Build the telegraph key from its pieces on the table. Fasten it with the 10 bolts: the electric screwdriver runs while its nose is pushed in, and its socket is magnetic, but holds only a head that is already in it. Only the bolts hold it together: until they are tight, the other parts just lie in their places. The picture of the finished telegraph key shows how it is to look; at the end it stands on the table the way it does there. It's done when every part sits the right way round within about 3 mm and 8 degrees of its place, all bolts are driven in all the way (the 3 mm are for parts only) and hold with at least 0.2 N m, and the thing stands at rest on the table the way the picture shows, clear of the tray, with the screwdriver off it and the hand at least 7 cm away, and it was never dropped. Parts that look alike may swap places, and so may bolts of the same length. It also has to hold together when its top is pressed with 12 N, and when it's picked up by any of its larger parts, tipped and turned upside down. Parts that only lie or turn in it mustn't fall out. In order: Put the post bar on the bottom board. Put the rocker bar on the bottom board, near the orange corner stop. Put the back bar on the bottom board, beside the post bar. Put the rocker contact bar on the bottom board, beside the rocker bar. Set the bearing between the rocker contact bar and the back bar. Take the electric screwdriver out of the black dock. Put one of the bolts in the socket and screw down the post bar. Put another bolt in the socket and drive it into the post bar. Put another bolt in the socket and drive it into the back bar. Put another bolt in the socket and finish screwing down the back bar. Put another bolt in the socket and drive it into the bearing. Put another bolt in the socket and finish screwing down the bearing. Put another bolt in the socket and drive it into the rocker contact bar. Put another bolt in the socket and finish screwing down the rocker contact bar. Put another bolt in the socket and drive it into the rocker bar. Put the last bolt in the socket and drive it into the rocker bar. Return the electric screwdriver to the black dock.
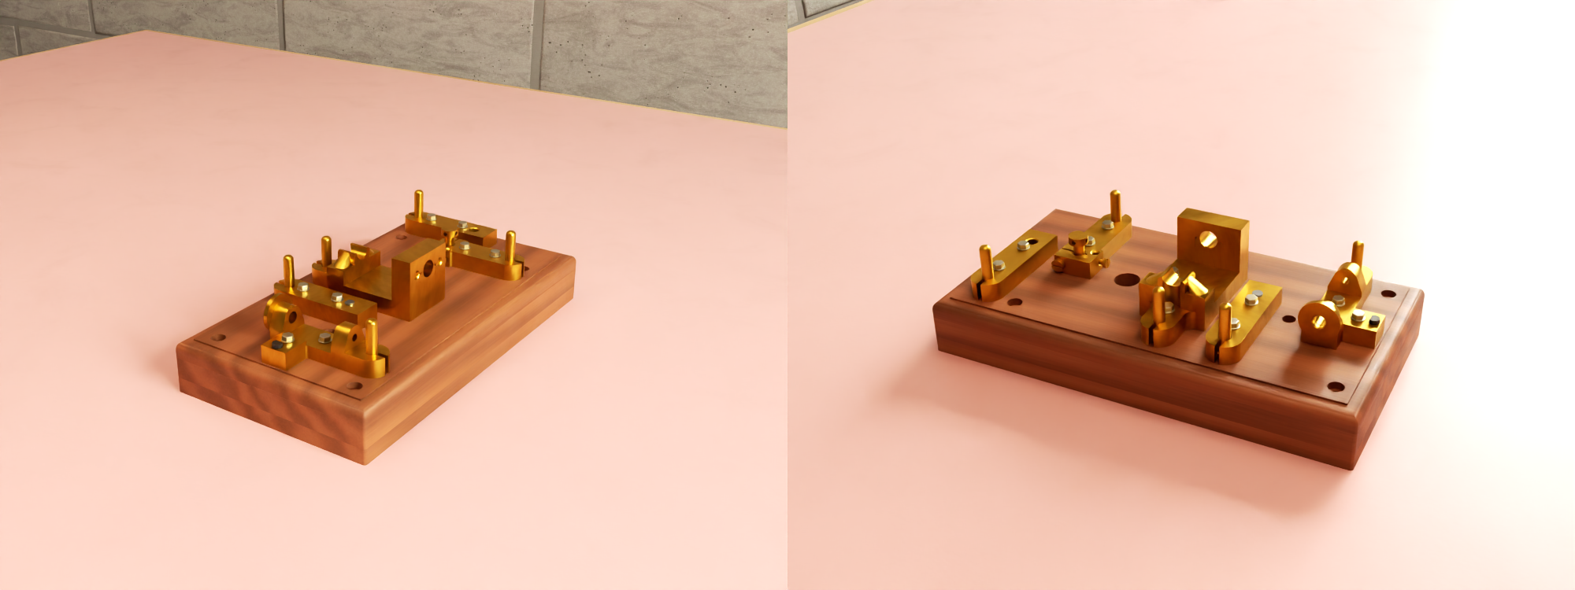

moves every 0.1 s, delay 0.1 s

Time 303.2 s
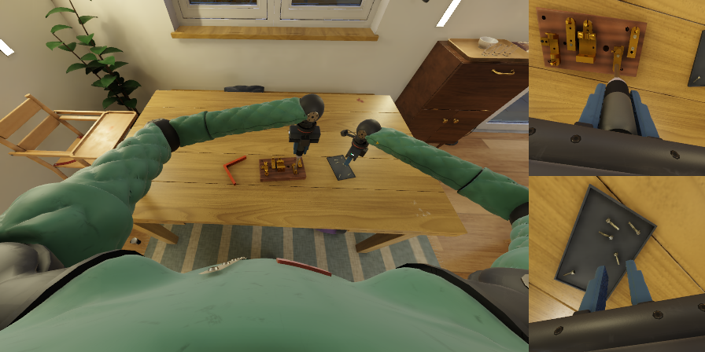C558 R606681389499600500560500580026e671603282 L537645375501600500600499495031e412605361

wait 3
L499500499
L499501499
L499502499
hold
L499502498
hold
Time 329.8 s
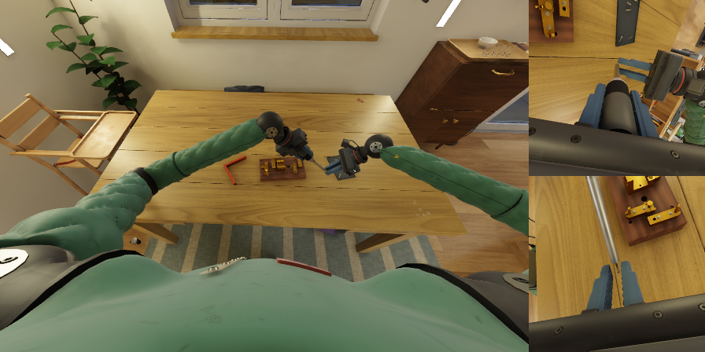C558 R570660363438578504506500600013e681596262 L541634364570571497571430497031e387634332

R519492511500499492500 L479490513501500511500
R524501522500499487500 L474494524501500520500
R526512533499498483500 L471499534501500528500e513453543
R526520538499498480504 L470500540501500533500
R527521539500498478500 L470497541501501534500
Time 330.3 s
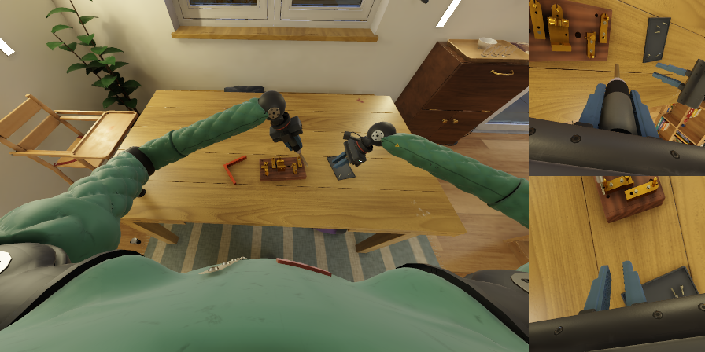C558 R582664376458591501503500600021e678598272 L529634378538593499593462496031e390615349

R527520538500499478503 L473496536501500531500
R527519538500499477500 L478500528502500524500
R524518536500498479500 L485506517501500515500
R520519531501498482500 L492509507501500507500
R515521522501499487500 L496509501
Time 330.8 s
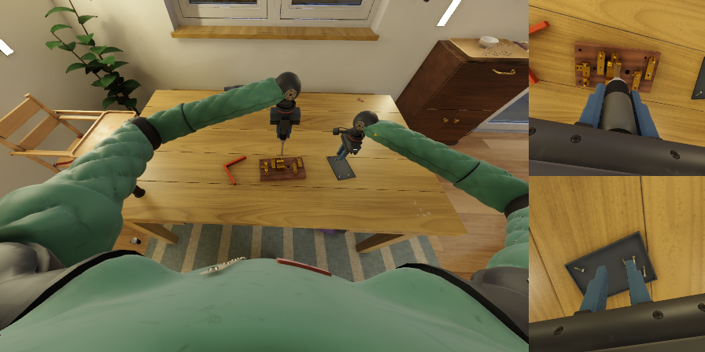C558 R596675395494600499500501600024e668603289 L520637390501600500600499495031e398601358

R508518510501500493500
R503512502501500497505
L500498498
R499501499
hold
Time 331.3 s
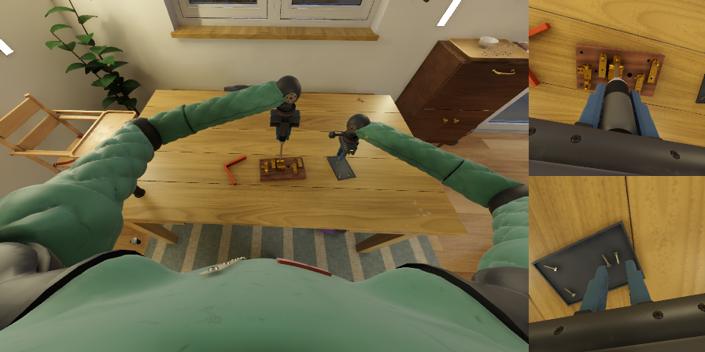C558 R598681398500600500500500600028e666605291 L520638390501600501600499495031e398602358

R498499499500500500505
R499498499500500500497
R499498499
hold
hold
hold
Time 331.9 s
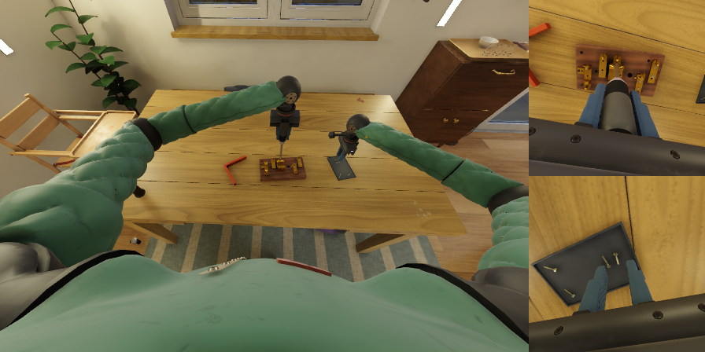C558 R598681398500600500500500600026e666605291 L520638390501600501600499495031e398602358

hold
hold
hold
hold
hold
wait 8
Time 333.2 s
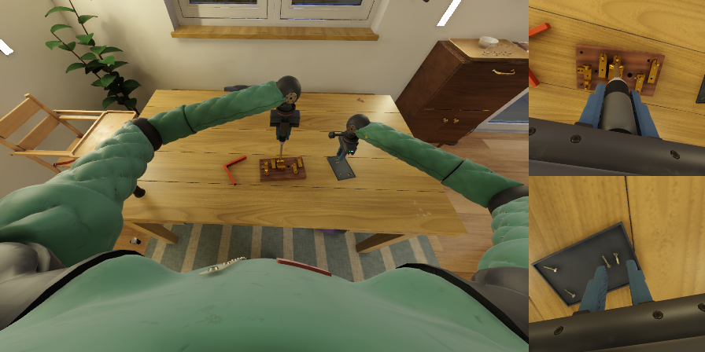C558 R598681398500600500500500600026e666605291 L520638390501600501600499495031e398602358

hold
hold
hold
hold
hold
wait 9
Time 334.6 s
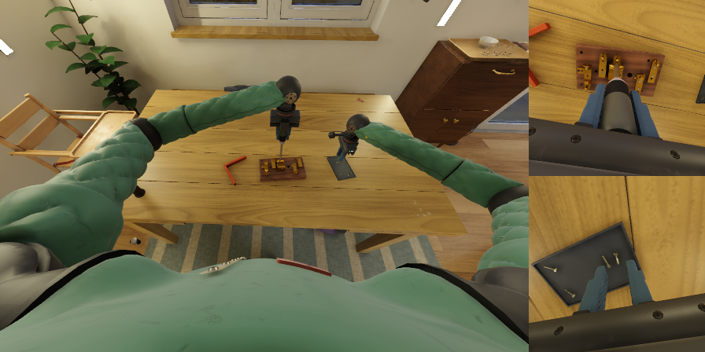C558 R598681398500600500500500600026e666605291 L520638390501600501600499495031e398602358

hold
L499499499
L499500499
L499502499
L499502499
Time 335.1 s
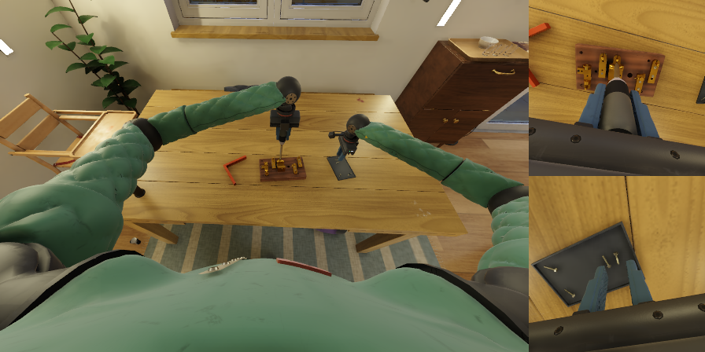C558 R598681398500600500500500600026e666605291 L520639390501600501600499495031e398603358

L499503500
L499504500
L499505499
L499505499
L499504499
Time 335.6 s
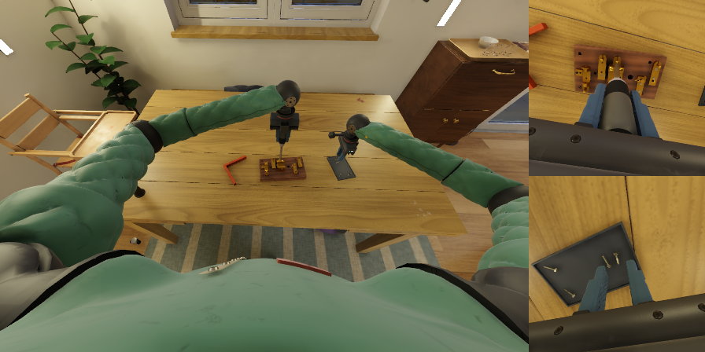C558 R598681398500600500500500600026e666605291 L520643391501600500600499495031e398604357

L499503499
hold
hold
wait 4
L498499498
L498499497
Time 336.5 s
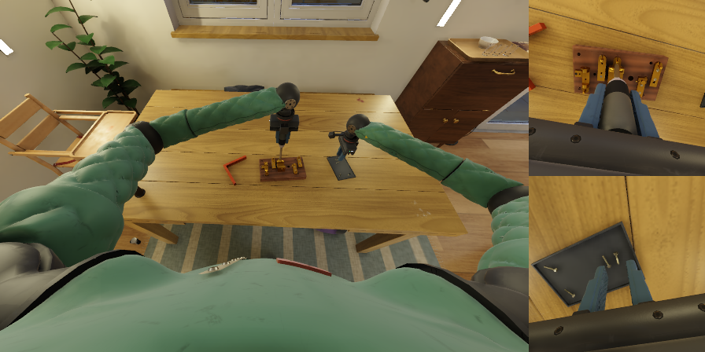C558 R598681398500600500500500600026e666605291 L520644391501600501600499495031e398605357

hold
hold
L500499499
L501499500
L500499501
